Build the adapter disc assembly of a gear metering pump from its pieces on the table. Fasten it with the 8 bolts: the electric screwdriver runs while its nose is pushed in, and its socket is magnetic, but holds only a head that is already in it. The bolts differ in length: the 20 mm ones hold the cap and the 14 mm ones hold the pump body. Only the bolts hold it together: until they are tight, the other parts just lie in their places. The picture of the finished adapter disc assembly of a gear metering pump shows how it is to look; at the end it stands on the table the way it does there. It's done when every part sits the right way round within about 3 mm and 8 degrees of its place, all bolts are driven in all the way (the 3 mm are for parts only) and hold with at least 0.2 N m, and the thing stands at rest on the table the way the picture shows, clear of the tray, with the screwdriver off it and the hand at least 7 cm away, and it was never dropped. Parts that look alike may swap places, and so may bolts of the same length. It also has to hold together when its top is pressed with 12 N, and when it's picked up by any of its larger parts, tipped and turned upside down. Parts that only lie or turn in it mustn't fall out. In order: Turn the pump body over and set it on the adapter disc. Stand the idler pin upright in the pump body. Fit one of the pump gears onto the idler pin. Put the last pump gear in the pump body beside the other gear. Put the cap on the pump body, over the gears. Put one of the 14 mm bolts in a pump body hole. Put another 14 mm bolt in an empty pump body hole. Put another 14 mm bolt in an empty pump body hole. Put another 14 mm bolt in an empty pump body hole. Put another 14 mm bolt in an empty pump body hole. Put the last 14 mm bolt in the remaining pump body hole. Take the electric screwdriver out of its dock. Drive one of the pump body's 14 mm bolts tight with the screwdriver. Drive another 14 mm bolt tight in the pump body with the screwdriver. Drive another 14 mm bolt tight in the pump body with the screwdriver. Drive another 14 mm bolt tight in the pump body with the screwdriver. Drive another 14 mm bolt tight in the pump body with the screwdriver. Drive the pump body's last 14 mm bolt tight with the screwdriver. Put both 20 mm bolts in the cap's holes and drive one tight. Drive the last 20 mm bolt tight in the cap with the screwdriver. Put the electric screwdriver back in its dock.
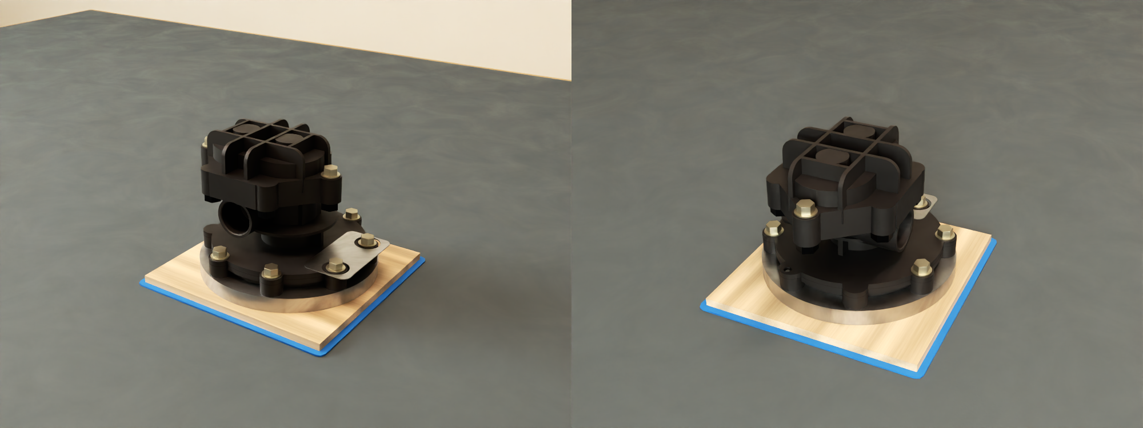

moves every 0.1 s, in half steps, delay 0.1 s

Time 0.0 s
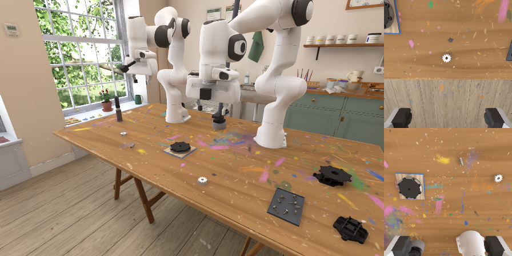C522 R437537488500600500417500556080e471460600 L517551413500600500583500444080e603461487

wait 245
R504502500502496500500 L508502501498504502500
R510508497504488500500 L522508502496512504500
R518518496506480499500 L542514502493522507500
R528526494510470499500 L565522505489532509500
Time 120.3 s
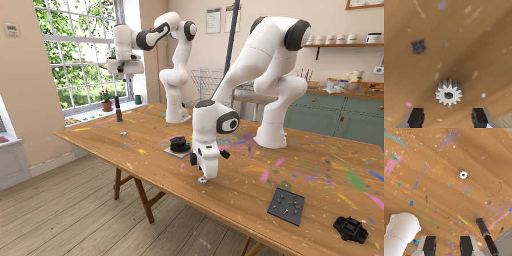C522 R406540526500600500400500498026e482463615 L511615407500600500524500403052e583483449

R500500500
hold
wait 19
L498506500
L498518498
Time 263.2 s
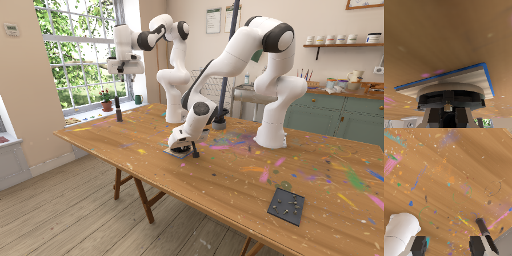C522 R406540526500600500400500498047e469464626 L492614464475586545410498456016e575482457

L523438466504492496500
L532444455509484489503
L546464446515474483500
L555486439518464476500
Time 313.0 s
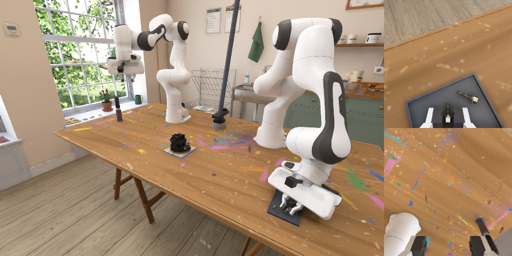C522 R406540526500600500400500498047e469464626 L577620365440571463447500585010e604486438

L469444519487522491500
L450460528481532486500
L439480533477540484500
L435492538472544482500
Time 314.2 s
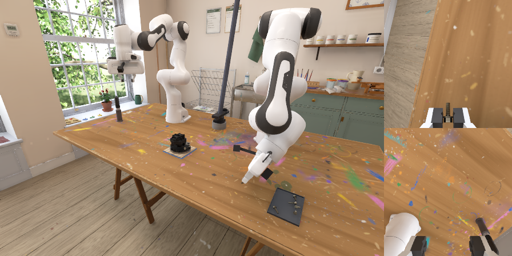C522 R406540526500600500400500498047e469464626 L545608387437574477532552579010e593475454

L450494552473546488500
L452494554473544488500
L452492554473546488500
L455494556473546490500
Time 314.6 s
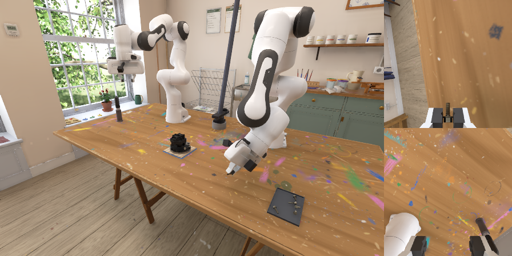C522 R406540526500600500400500498047e469464626 L534606398437576483560561551010e590474459

L455496558473546490500
L457496560471546490500
L459492560471546490500
L461492564473546492500
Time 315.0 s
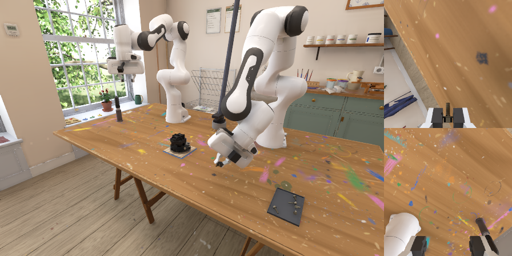C522 R406540526500600500400500498047e469464626 L525605410438578489576563513010e587472464

L465494565473546492500
L468494567473548492500
L468494567473548494500
L470492569473546494500
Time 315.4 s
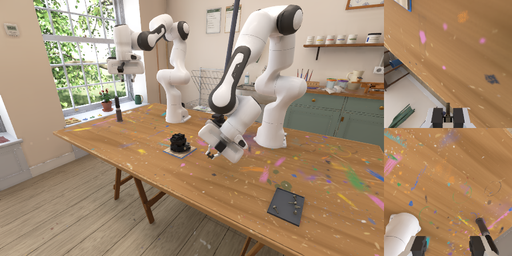C522 R406540526500600500400500498047e469464626 L517603424439579494577557473010e585470470

L472492571473546494500
L474492572473548494500
L474496572474548496500
L476496574474548496500
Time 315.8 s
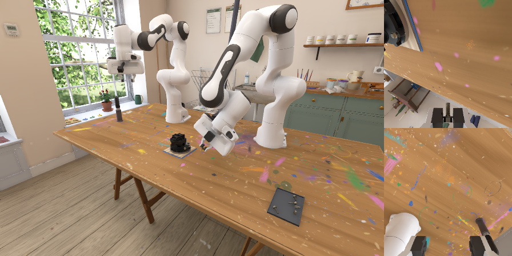C522 R406540526500600500400500498047e469464626 L512602439442581499564545438010e583469476

L478494574474548496500
L478492576476548496500
L479494578476548496500
L481494580474548498500
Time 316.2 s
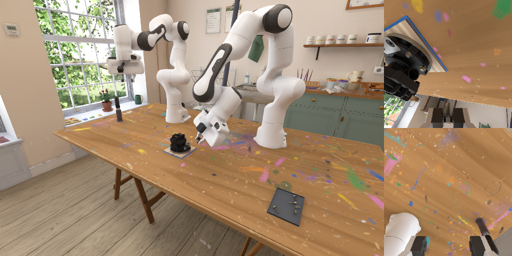C522 R406540526500600500400500498047e469464626 L507600455444583504537529412010e582468482

L483492582474548498500
L485494582476550498500
L485500580478548498500
L482518568480540500500
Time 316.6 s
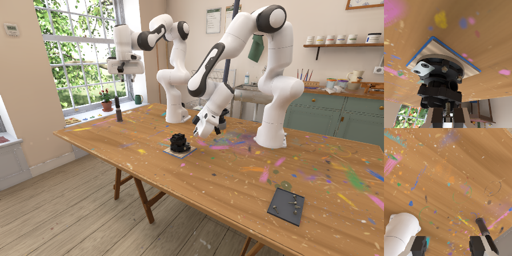C522 R406540526500600500400500498047e469464626 L504599470447584507507512401010e582467488

L476536554486530499500
L475554532492516499500
L473556516498506500500e441536493
L479550508500502502500
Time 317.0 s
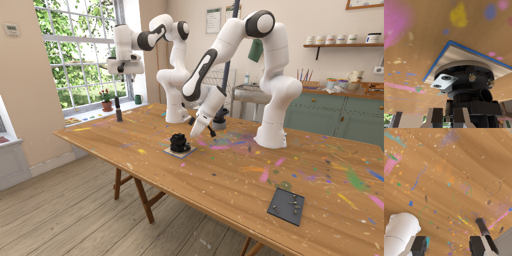C522 R406540526500600500400500498047e469464626 L498607481450586508485500401010e573471490

L484536503
L492518503
hold
hold
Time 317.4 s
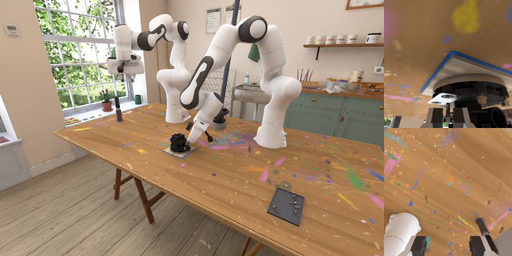C522 R406540526500600500400500498047e469464626 L496614482449585509484501401010e566477490

hold
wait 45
L500504500
L502510502502496498500
L502514502504494498500
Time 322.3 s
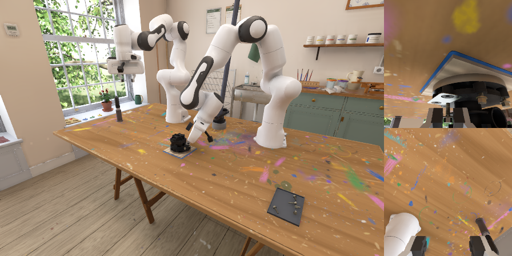C522 R406540526500600500400500498047e469464626 L496614482449586509484501401010e566477490

hold
L500504500
hold
L502502500
L502502502
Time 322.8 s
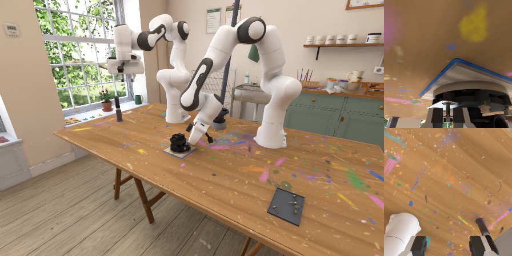C522 R406540526500600500400500498047e469464626 L496616482449586509487502401010e564478490

L500502502
L498504502
L496504500
L498504498
L500504496
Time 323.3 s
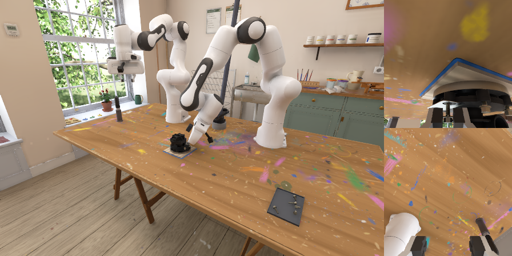C522 R406540526500600500400500498047e469464626 L496616483449586509487502401010e564478490

L503504494
L506504496
L504504500
hold
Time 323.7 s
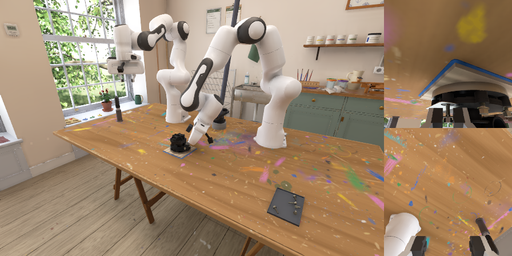C522 R406540526500600500400500498047e469464626 L496616482449586509486503401010e564478489

L502502502
L502502502
hold
L502502500
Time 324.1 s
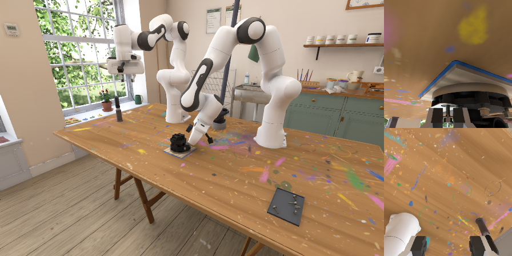C522 R406540526500600500400500498047e469464626 L496616482449586509487502401010e564478490

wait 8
L502502500500500500515
L502502500500500500506
hold
hold
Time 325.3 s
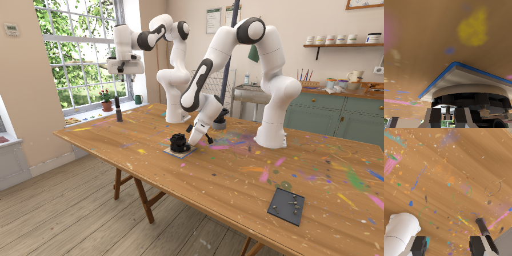C522 R406540526500600500400500498047e469464626 L496617482449586509487502401021e564478490

hold
L498498500
hold
hold
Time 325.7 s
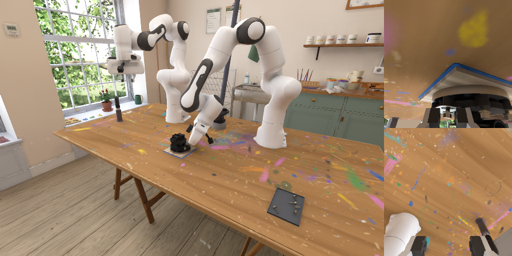C522 R406540526500600500400500498047e469464626 L496617482449586509487502401016e564478490

hold
hold
hold
hold
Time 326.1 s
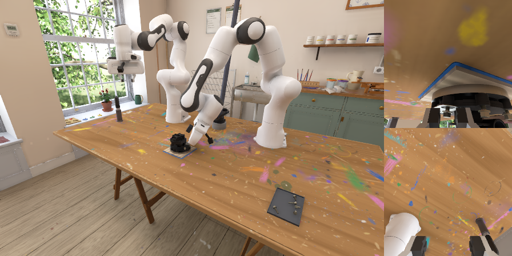C522 R406540526500600500400500498047e469464626 L496617482449586509487502401016e564478490

hold
hold
hold
hold
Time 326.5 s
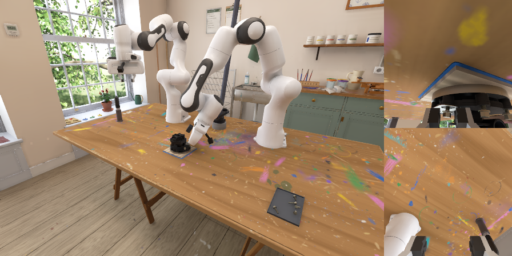C522 R406540526500600500400500498047e469464626 L496617482449586509487502401016e564478490

hold
hold
hold
hold
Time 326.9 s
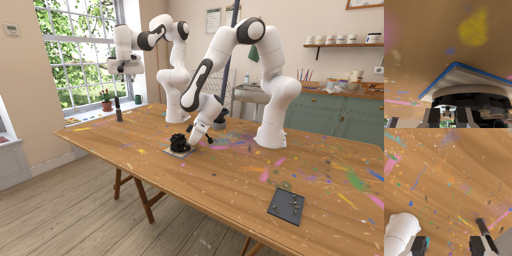C522 R406540526500600500400500498047e469464626 L496617482449586509487502401016e564478490

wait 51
L502498500
L506486499
L512470499
L520452496
L525440492500498500500
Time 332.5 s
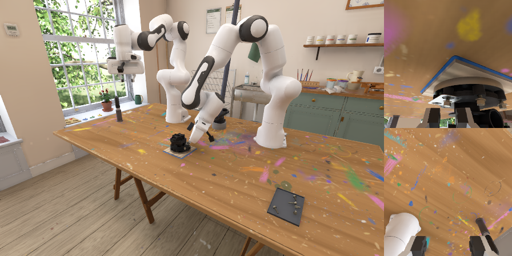C522 R406540526500600500400500498047e469464626 L498612482449586509487502401016e566476490

L532436479502496500500
L543442466504496498500
L554458447508494497500
L559470433510490499503
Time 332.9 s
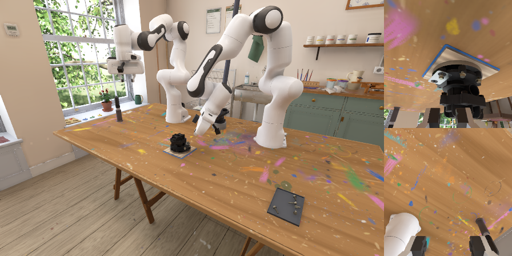C522 R406540526500600500400500498047e469464626 L506600477449586509489505401016e580468490

L562480421510488497500
L559482417512488497500
L559482417512488497496
L559480415512488495500
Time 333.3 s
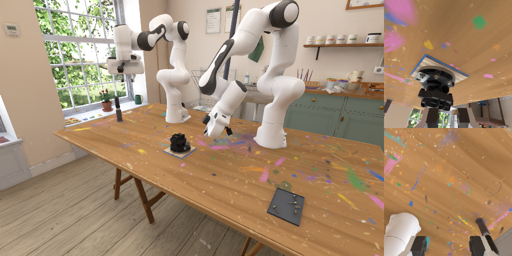C522 R406540526500600500400500498047e469464626 L518596460450585513498514401019e593463490

L557482411513488493500
L557484409515488491500
L556484407515490487500
L556482407517490485500
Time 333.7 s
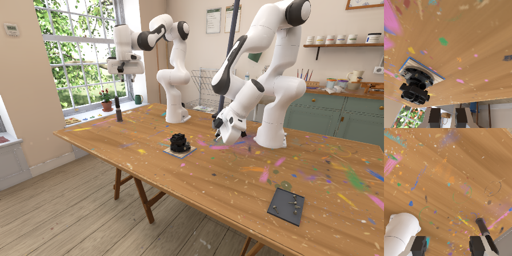C522 R406540526500600500400500498047e469464626 L529592444452586518506523403015e601461488

L552484407519490482500
L549484410518490478500
L544486408520492472500
L542490404521490468500
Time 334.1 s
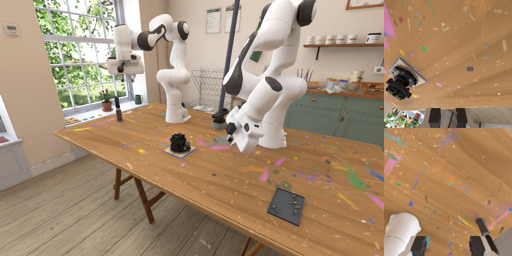C522 R406540526500600500400500498047e469464626 L541588422464589528518536408015e603462483

L540496402521490462500
L540498404521490458500
L540504406518490454500
L544510406516488452500
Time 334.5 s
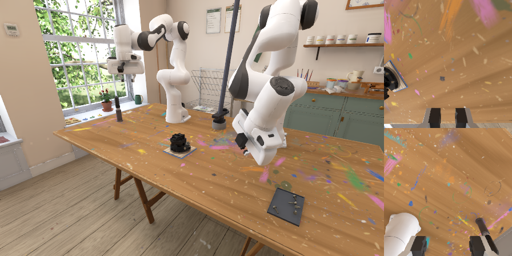C522 R406540526500600500400500498047e470464626 L550587402487591540536542417015e598466470

L545516410514486451500e461556419
L547522412512486451500
L551528415510484451500
L555534417506484451500
